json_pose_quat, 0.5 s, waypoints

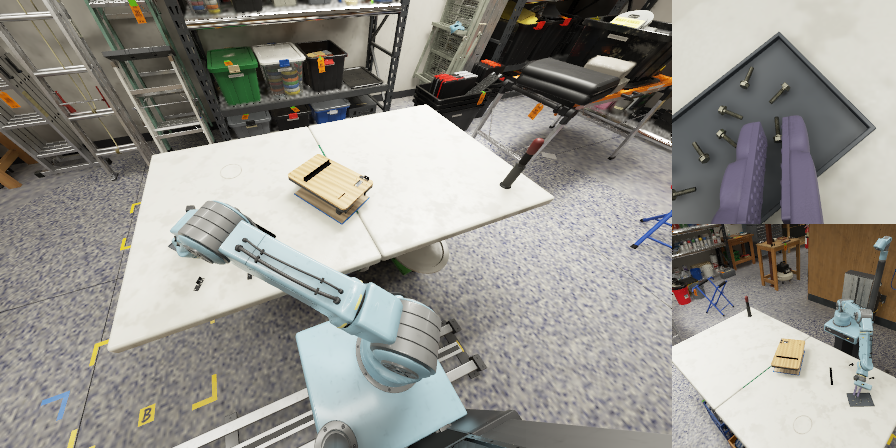R 659 468 28, 80 18 -57, 22 -97 0, 11. Base. Camera 11 159 703, 59 -21 -78, -34 -94 0
{"arm": {"position": [0.659, 0.468, 0.028], "rotation": [0.053, -0.880, -0.100, -0.461], "gripper": 0.011}, "base": [0.000, 0.000, 0.000]}

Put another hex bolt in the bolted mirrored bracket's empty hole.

{"arm": {"position": [0.659, 0.470, 0.021], "rotation": [0.052, -0.880, -0.098, -0.461]}}
